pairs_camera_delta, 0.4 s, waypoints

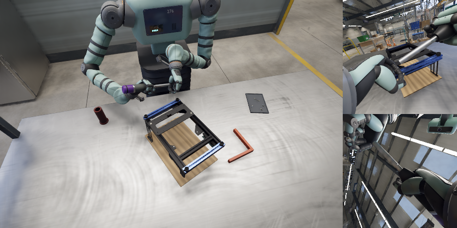R -78 -89 720, 67 50 -55, 31 -86 -40, 0, tips 31 55 85, 16 28 62, 4 27 61. L -1 -101 844, -34 87 36, -55 -50 67, 0, tips 15 -34 90, 16 -45 91, 6 -37 56. Base. Camera 744, -4 -64 -77

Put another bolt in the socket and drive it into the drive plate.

R: position x=-1 y=+3 z=+2 rotation rx=-2.4 ry=+0.6 rz=-1.7 thumb thumb_x=-2 thumb_y=+4 thumb_z=-3 index index_x=+2 index_y=+9 index_z=-17 middle middle_x=+0 middle_y=+12 middle_z=-15 | L: position x=+0 y=+0 z=+0 thumb thumb_x=+1 thumb_y=-1 thumb_z=-1 index index_x=+0 index_y=+2 index_z=-1 middle middle_x=+0 middle_y=+0 middle_z=+0 | base forward=+0 left=+0 turn_left=+0.0
